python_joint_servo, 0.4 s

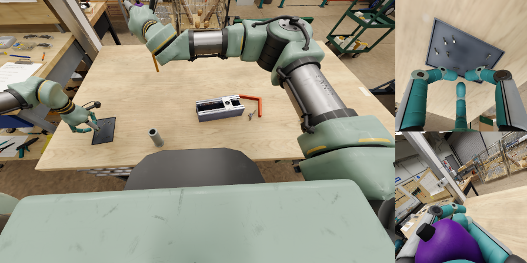R joints 94 5 -93 93 22 -69 -95, 652 182 394, 86 50 -2, 21 -40 -89, 11, tips 0 2 136, -14 -8 57, 19 -13 85. L joints 95 70 -119 94 -112 78 -116, 438 480 37, 0 0 -100, -47 -88 0, 17, tips 0 16 133, 14 -8 133, -14 -8 132. Torso joints 328. Base. Camera 92 0 585, 49 -3 -87, -5 -100 0
right.servo_j([1.634, 0.081, -1.618, 1.631, 0.385, -1.200, -1.665])
right.gripper.move(0.011)
right.move_thumb(0.000, 0.002, 0.136)
right.move_index(-0.014, -0.008, 0.057)
right.move_middle(0.019, -0.013, 0.085)
left.servo_j([1.656, 1.226, -2.070, 1.643, -1.956, 1.356, -2.033])
left.gripper.move(0.017)
left.move_thumb(0.000, 0.016, 0.133)
left.move_index(0.014, -0.008, 0.133)
left.move_middle(-0.014, -0.008, 0.132)
torso.move(0.328)
base.move(0.000, 0.000, 0.000)

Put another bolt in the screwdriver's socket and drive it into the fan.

right.servo_j([1.639, 0.081, -1.618, 1.630, 0.398, -1.199, -1.671])
right.gripper.move(0.000)
right.move_thumb(0.000, 0.005, 0.135)
right.move_index(0.015, 0.013, 0.021)
right.move_middle(-0.021, 0.000, 0.022)
left.servo_j([1.620, 1.307, -2.021, 1.736, -2.016, 1.377, -1.493])
left.move_middle(-0.013, -0.008, 0.132)
